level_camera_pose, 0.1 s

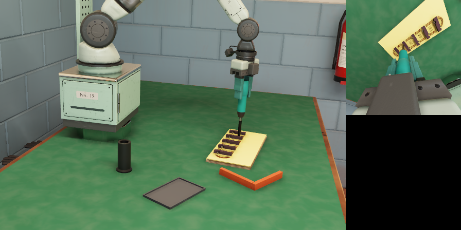R 255 375 1431, 0 100 0, -73 1 -68, 34. Camera 552, 1 31 95, 100 -4 0
R564594608500600500427501432034

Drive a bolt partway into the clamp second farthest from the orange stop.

R564594608500600500427500432000
